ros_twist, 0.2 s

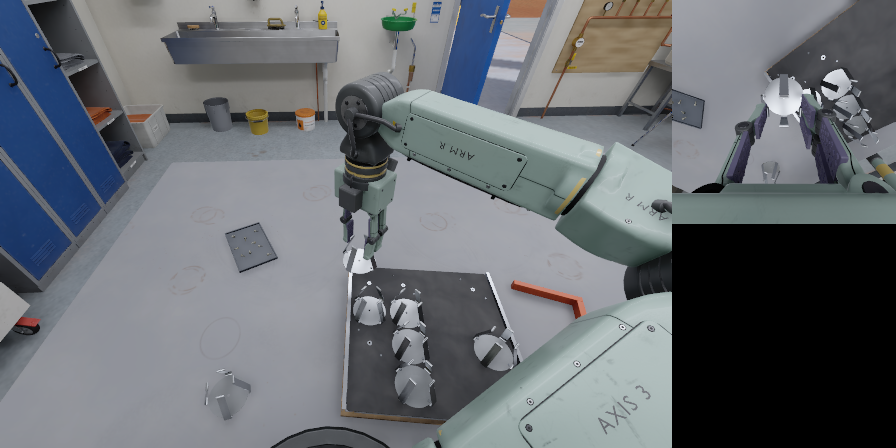R 623 -66 166, 0 0 -100, -66 -75 0, 42. Base. Camera 239 -4 553, 74 -3 -67, -4 -100 0

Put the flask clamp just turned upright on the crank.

twist: {linear: {x: 0.011, y: -0.087, z: -0.068}, angular: {x: 0.01, y: -0.01, z: -0.60}}
gripper: {position: 0.036}
cmd_vel: {linear: {x: 0.000, y: 0.000}, angular: {z: 0.00}}
